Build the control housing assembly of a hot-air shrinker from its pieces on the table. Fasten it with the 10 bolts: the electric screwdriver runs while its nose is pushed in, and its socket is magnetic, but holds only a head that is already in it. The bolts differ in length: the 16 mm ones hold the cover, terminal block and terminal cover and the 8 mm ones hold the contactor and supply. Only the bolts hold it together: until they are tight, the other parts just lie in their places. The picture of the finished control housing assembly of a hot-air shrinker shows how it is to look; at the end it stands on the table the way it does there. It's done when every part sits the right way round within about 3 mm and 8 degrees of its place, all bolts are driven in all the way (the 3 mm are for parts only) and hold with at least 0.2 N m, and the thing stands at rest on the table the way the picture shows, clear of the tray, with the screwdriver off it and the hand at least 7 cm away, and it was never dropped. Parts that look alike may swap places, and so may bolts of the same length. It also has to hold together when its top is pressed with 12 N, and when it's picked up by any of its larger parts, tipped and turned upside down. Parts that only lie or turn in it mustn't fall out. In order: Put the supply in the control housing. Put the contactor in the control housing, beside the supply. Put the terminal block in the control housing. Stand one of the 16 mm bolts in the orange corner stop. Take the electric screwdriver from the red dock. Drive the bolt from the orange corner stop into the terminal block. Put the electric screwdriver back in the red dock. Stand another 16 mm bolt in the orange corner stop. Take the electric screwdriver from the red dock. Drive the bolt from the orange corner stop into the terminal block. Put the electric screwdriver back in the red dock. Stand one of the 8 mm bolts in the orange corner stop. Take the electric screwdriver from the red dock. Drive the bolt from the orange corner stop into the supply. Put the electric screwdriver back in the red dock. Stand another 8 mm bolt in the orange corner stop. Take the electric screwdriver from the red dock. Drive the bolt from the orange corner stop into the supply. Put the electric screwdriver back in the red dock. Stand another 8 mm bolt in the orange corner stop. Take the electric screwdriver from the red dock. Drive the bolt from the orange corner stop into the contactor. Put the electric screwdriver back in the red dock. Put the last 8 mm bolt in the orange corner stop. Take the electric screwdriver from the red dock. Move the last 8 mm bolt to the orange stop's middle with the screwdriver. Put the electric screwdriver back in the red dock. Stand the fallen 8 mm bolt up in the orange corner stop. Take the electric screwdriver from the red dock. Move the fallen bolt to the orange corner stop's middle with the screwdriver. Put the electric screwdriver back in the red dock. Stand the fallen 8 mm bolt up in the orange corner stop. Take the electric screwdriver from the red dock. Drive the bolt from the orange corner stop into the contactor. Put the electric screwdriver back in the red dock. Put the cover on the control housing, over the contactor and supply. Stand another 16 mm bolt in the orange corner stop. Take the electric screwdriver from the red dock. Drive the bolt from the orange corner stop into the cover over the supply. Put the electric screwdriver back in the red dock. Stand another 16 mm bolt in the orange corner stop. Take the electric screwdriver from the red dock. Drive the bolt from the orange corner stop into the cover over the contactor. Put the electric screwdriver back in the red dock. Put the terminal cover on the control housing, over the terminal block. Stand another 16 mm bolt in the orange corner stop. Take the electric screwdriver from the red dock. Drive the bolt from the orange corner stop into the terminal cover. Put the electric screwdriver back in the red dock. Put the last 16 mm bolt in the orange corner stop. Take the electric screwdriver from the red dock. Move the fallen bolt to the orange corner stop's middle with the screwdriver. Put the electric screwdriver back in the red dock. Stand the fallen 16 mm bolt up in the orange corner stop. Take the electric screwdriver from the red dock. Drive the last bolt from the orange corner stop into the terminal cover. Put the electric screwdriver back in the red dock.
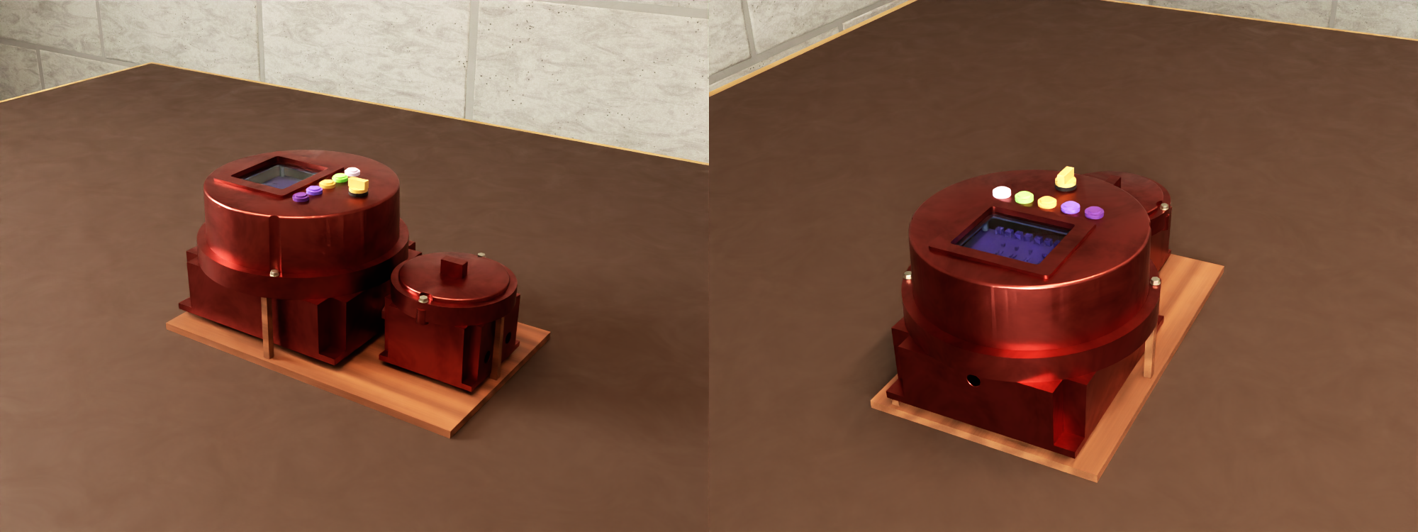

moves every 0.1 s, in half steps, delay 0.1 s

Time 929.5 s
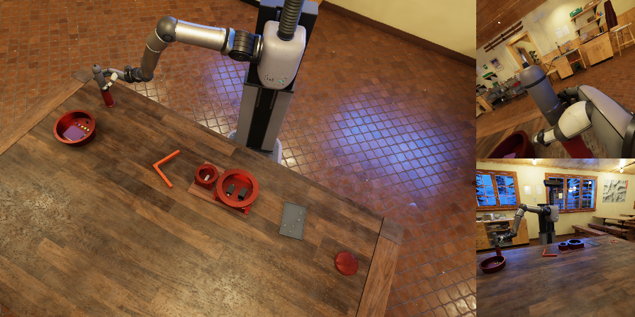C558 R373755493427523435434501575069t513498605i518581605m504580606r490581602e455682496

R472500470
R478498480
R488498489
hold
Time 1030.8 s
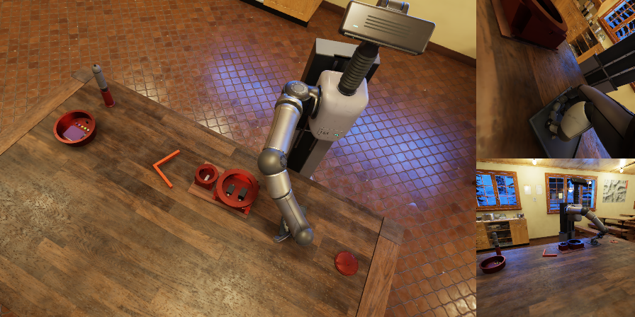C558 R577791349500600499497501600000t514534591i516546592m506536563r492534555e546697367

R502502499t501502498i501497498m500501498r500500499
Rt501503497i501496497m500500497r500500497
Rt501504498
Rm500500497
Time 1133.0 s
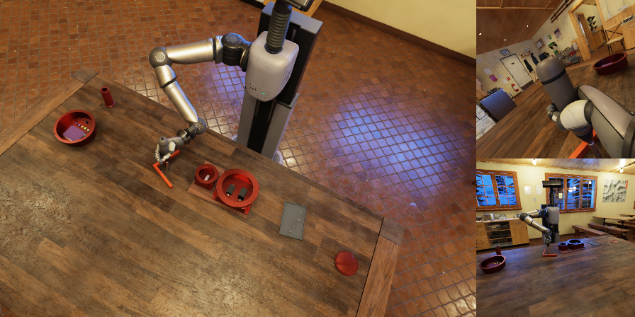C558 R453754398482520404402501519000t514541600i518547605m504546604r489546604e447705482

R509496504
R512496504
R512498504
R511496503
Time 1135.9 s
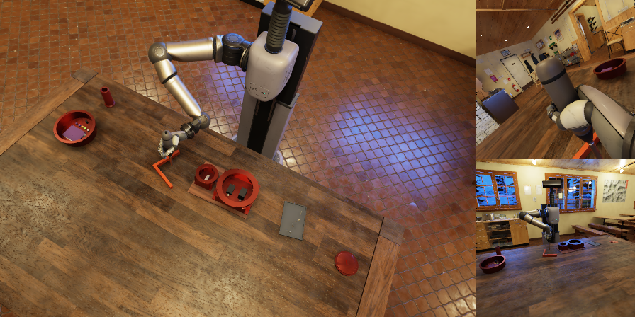C558 R457745399482520404402501519000t514541600i518547605m504546604r489546604e447701484

hold
R503496501
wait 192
R500496500
R492500498
R481506495
R471512495
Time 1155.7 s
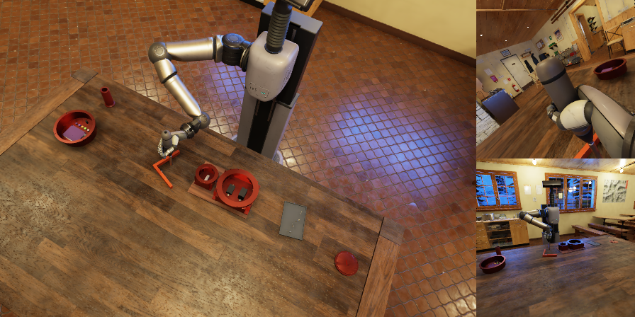C558 R456745398482520404402501519000t514541600i518547605m504546604r489546604e447701484

R463516493
R465516493
R470516493
R480516494
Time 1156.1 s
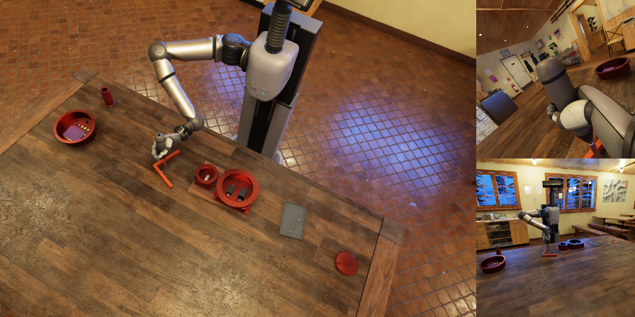C558 R450748397482520404402501519000t514541600i518547605m504546604r489546604e446702486

R488514496
R494514499
R497512499
R500508500
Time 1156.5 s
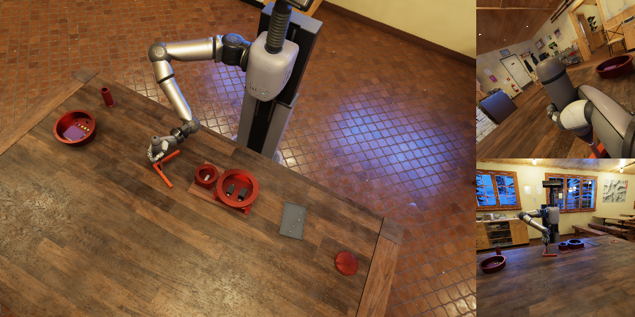C558 R446751396482520404402501519000t514541600i518547605m504546604r489546604e447702485

R502502499
hold
hold
hold
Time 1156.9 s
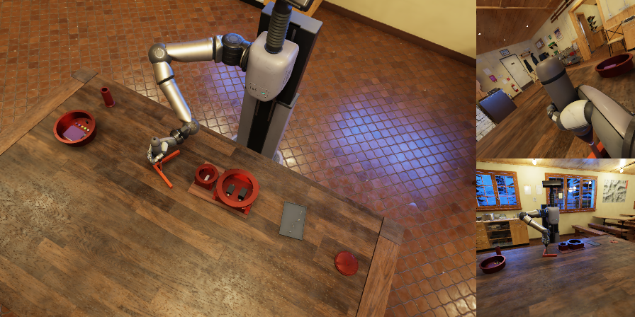C558 R446753396482520404402501519000t514541600i518547605m504546604r489546604e447703485

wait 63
R503498501
R500500500
R500502500
R499502498
hold
R502500499
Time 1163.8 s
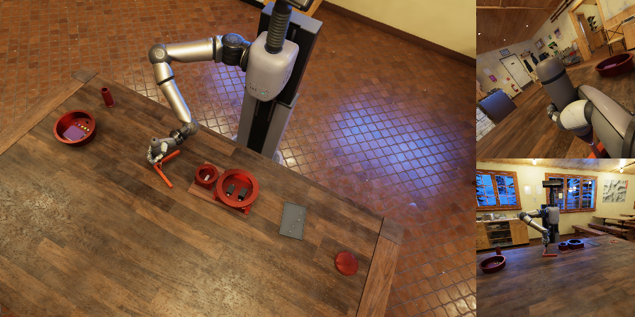C558 R446753396482520404402501519000t514541600i518547605m504546604r489546604e447703485

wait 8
R503498501
hold
R503500501
hold
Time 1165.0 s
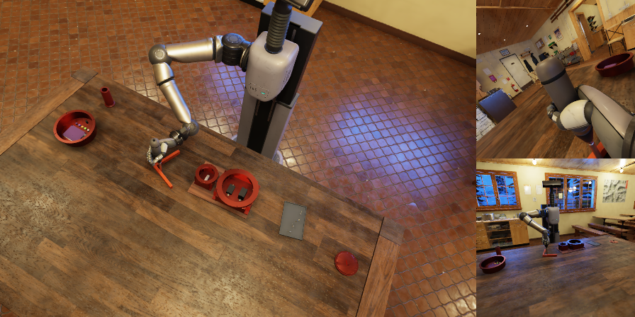C558 R446754396482520404402501519000t514541600i518547605m504546604r489546604e447704484

R503500501
hold
R503500501
hold
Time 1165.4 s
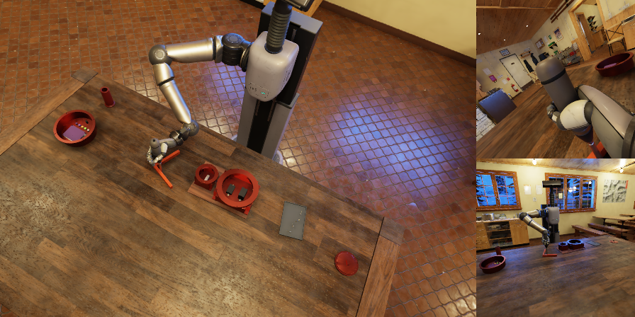C558 R446754396482520404402501519000t514541600i518547605m504546604r489546604e447704484

hold
hold
hold
hold
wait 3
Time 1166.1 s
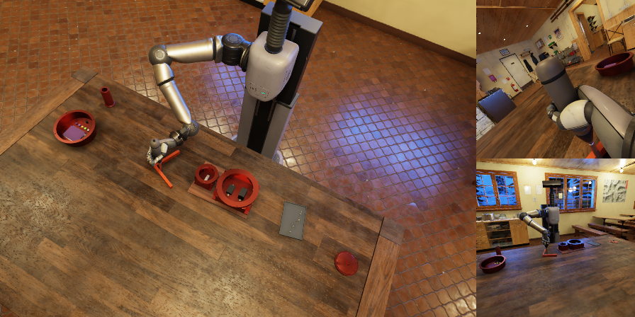C558 R446755396482521404402501519000t514541600i518547605m504546604r489546604e447704484

hold
Re505478481
hold
hold
hold
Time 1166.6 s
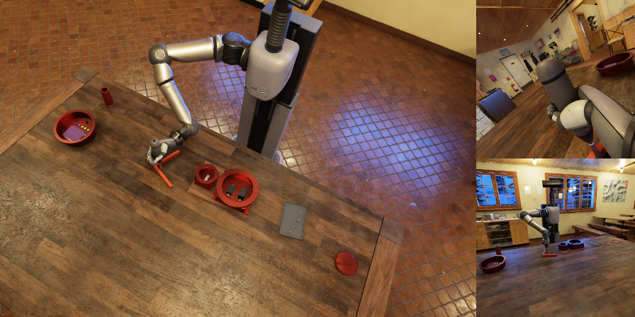C558 R446755396482520404402501519000t514541600i518547605m504546604r489546604e447701482

hold
hold
hold
hold
hold
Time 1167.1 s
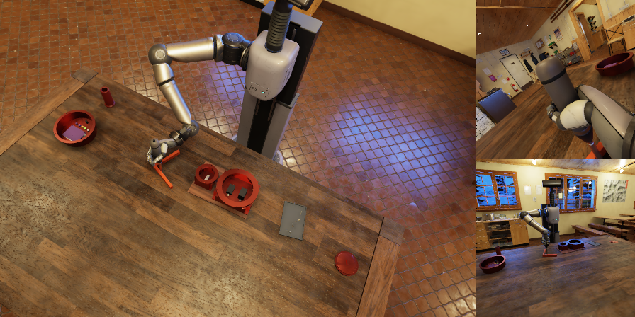C558 R446755396482521404402501519000t514541600i518547605m504546604r489546604e447701481

hold
hold
hold
hold
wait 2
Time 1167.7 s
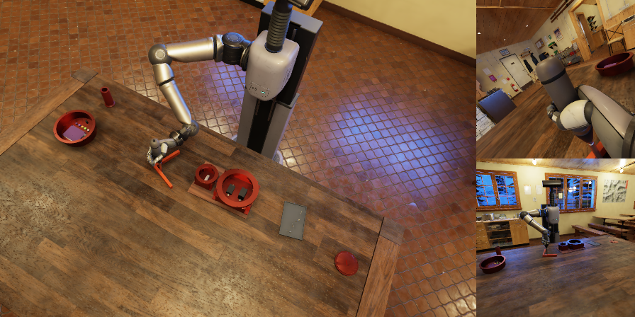C558 R446755396482520404402501519000t514541600i518547605m504546604r489546604e447701481

hold
hold
hold
hold
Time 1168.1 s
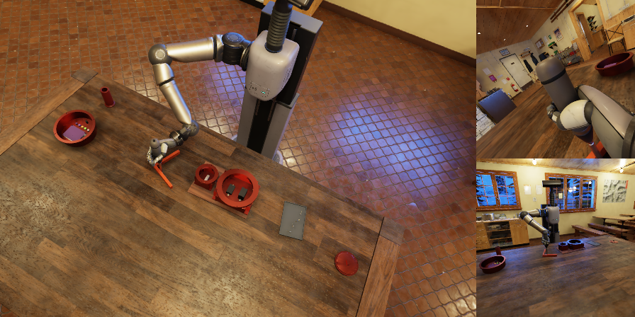C558 R446755396482521404402501519000t514541600i518547605m504546604r489546604e447701481

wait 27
R504498502
R507498503
R508498505
R509498504
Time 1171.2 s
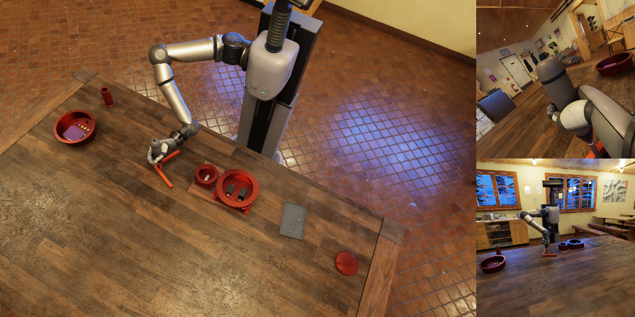C558 R446755396482520404402501519000t514541600i518547605m504546604r489546604e447701481

R508498502
R510498501
R512498500
R513498499
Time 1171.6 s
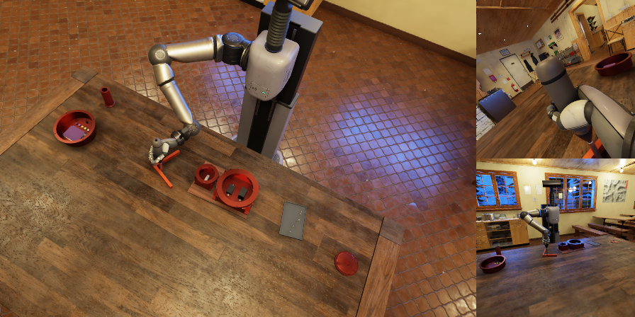C558 R447755396482521404402501519000t514541600i518547605m504546604r489546604e447701481

R515498498
R515498498
R515498498
R515498498
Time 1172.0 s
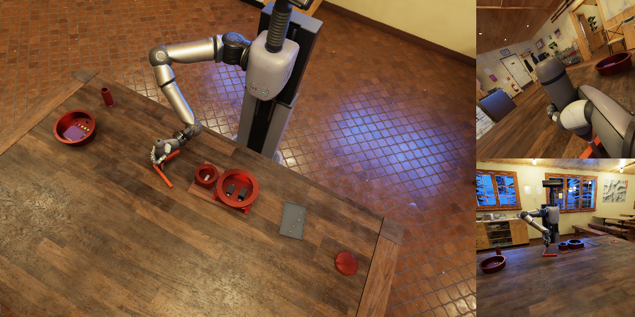C558 R449755396482521404402501519000t514541600i518547605m504546604r489547604e448701480

R514496500
R514496500
R513496499
R513496499
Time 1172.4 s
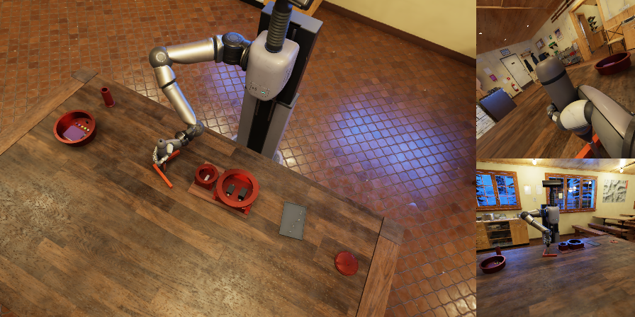C558 R451755395482521404402501519000t514541600i518547605m504546604r489547604e448702479

R513496499
R516496499
R516496499
R514498500
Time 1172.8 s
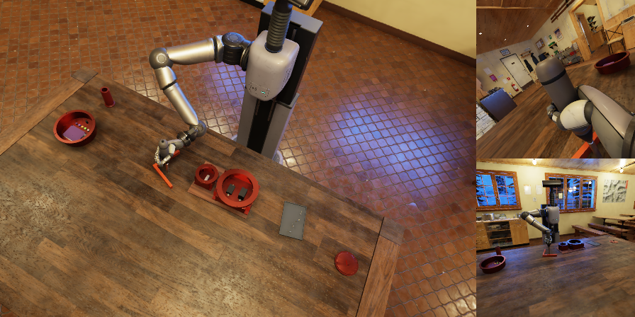C558 R453755395482521404402501519000t514541600i518547605m504546604r489546604e449702477

R514498500
R515498502
R515498502
R514498503
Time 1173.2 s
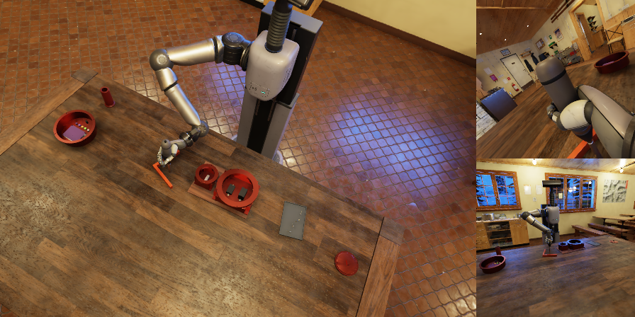C558 R456755395482520404402501519000t514541600i518547605m504546604r489546604e449702476

R514498503
R514498503
R514498503
R514498503
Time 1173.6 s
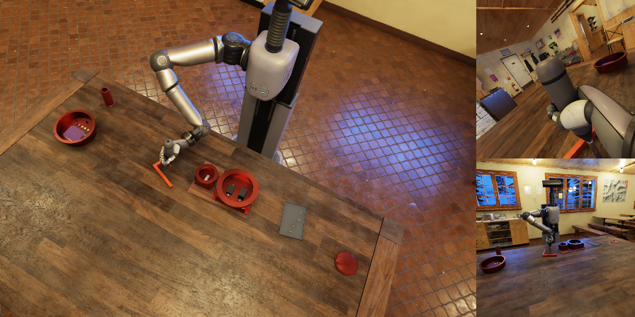C558 R458755395482520404402501519000t514541600i518547605m504546604r489546604e449703475

R512498504
R510498505
R509498506
R508496509
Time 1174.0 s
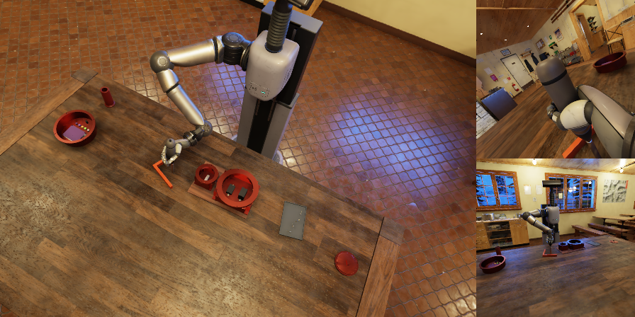C558 R459755396482520404402501519000t514541600i518547605m504546604r489547604e450703475

R508496509
R506496510
R505498511
R503498512
